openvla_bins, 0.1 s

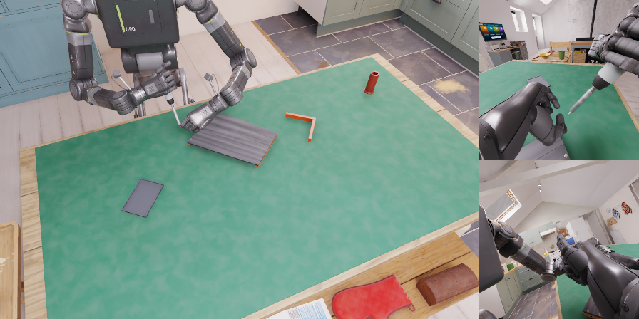R -266 -338 1370, 47 -53 70, 79 -10 -61, 0, tips 56 99 78, 22 38 69, 5 37 69, -11 34 67, -28 42 72. L -212 -139 1380, -59 35 73, 55 -49 68, 4, tips 17 -33 106, 18 -61 108, 6 -43 74, -10 -41 66, -21 -39 59. Base. Camera 1826, 1 -65 -76

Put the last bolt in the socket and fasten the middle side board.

144 126 122 140 125 134 0 128 128 128 128 128 128 128 128 128 128 128 128 128 128 128 140 124 137 130 130 120 9 128 128 128 128 128 128 128 128 128 128 128 128 128 128 128 128 128 128
